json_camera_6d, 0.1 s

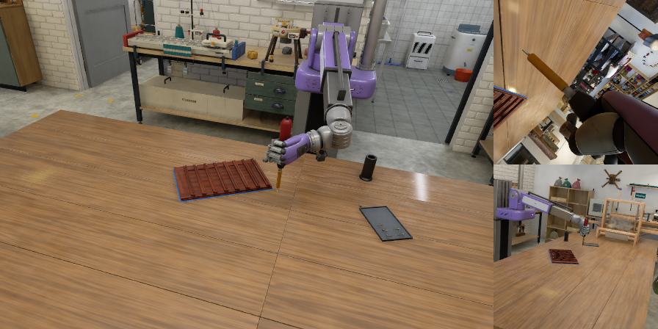R 49 -42 1001, -90 -18 40, -42 61 -67, 0, tips 36 64 103, 19 31 73, 5 29 74, -9 26 68, -20 28 66. Base. Camera 663, 5 -85 -52
{"arm": {"position": [0.049, -0.042, 1.001], "rotation": [0.129, 0.769, 0.626, -0.420, 0.614, -0.668], "gripper": 0.000, "thumb": [0.036, 0.064, 0.103], "index": [0.019, 0.031, 0.073], "middle": [0.005, 0.029, 0.074], "ring": [-0.009, 0.026, 0.068], "little": [-0.020, 0.028, 0.066]}, "base": [0.000, 0.000, 0.000]}

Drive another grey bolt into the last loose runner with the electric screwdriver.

{"arm": {"position": [-0.003, -0.057, 1.019], "rotation": [0.146, 0.782, 0.606, -0.517, 0.582, -0.627], "gripper": 0.000, "thumb": [0.034, 0.066, 0.102], "index": [0.020, 0.030, 0.070], "middle": [0.005, 0.029, 0.074], "ring": [-0.009, 0.026, 0.067], "little": [-0.018, 0.029, 0.051]}, "base": [0.000, 0.000, 0.000]}
